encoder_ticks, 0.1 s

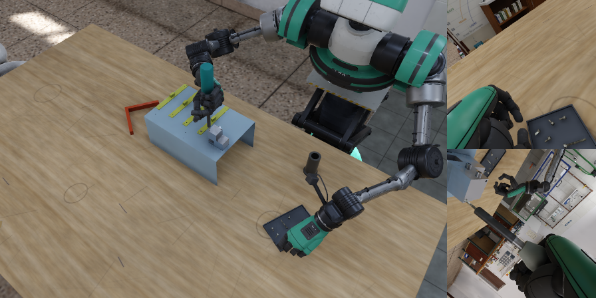R joints 59 53 -21 106 91 -46 -111, 656 -200 312, 98 15 -10, -17 97 -15, 0, tips 16 49 121, 24 46 124, 5 37 119, -10 39 74, -22 37 71. L joints 66 28 -37 74 54 -68 10, 689 145 45, -7 -21 -97, -95 30 0, 3, tips 18 -34 106, 18 -60 108, 6 -44 74, -10 -40 66, -22 -39 59. Torso joints 155. Base. Camera 1146 260 1013, -50 -38 -78, -60 80 -1
2719,2652,1805,3252,3083,1528,783,0,16,49,121,24,46,124,5,37,119,-10,39,74,-22,37,71,2799,2362,1625,2889,2663,1273,2164,3,18,-34,106,18,-60,108,6,-44,74,-10,-40,66,-22,-39,59,155,0,0,2048

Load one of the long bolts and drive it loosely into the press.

2712,2652,1806,3252,3086,1528,777,0,30,77,103,14,22,109,4,32,114,-10,40,66,-21,39,60,2799,2362,1625,2889,2663,1272,2165,2,18,-35,106,18,-60,108,6,-44,74,-10,-40,65,-21,-40,59,155,0,0,2048
